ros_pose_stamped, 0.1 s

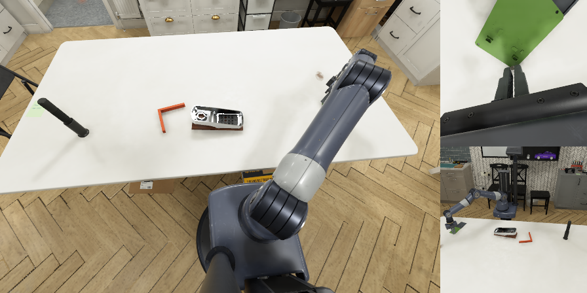R 558 -425 24, 7 7 -99, -64 77 1, 6. Base. Camera 5 146 676, 46 -4 -88, -10 -100 0
pose: {position: {x: 0.5581, y: -0.4251, z: 0.0235}, orientation: {x: -0.340, y: 0.939, z: 0.021, w: 0.047}}
gripper: {position: 0.0061}
base: {forward: 0.0000, left: 0.0000, turn_left: 0.000}

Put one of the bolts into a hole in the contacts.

pose: {position: {x: 0.5602, y: -0.4232, z: 0.0224}, orientation: {x: -0.340, y: 0.940, z: -0.003, w: -0.016}}
gripper: {position: 0.0040}
base: {forward: 0.0001, left: 0.0000, turn_left: 0.000}
